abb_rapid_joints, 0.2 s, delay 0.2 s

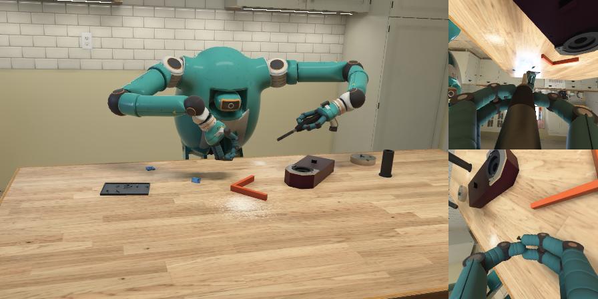R joints 77 61 -48 104 101 -65 111, 498 -71 76, -4 63 -77, 48 -67 -57, 0, tips 0 -5 128, 12 5 130, -12 5 130. L joints 79 91 -63 104 -21 56 2, 473 187 169, -2 -89 -45, 100 -2 -1, 20, tips 0 20 129, 12 -18 131, -12 -16 131. Torso joints 389. Base. Camera 1914 -505 527, -92 26 -28, 26 97 4
T_ROB_R: MoveAbsJ [77.0,60.9,-48.1,103.6,101.0,-64.9,111.4], vmax, fine, tool0;
T_ROB_R: g_MoveTo 0.0;
T_ROB_R: Set_thumb [0.0,-4.9,128.4];
T_ROB_R: Set_index [11.5,5.4,130.0];
T_ROB_R: Set_middle [-11.5,4.9,129.9];
T_ROB_L: MoveAbsJ [78.9,91.1,-62.7,103.7,-20.9,55.9,1.7], vmax, fine, tool0;
T_ROB_L: g_MoveTo 20.3;
T_ROB_L: Set_thumb [0.0,20.5,128.7];
T_ROB_L: Set_index [11.5,-17.6,130.6];
T_ROB_L: Set_middle [-11.5,-16.3,130.6];
Set_torso [389.4];
Set_base [0.0,0.0,0.0];

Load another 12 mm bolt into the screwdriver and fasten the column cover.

T_ROB_R: MoveAbsJ [75.2,52.7,-48.8,107.8,95.3,-53.3,111.1], vmax, fine, tool0;
T_ROB_R: Set_thumb [0.0,-4.1,128.0];
T_ROB_R: Set_index [11.5,5.8,130.0];
T_ROB_R: Set_middle [-11.5,3.3,128.8];
T_ROB_L: MoveAbsJ [78.8,90.9,-62.7,104.2,-21.0,55.4,1.8], vmax, fine, tool0;
T_ROB_L: g_MoveTo 5.4;
T_ROB_L: Set_thumb [0.0,6.9,121.6];
T_ROB_L: Set_index [11.5,-5.2,123.9];
T_ROB_L: Set_middle [-11.5,-4.4,124.5];
Set_base [0.0,-0.1,0.0];
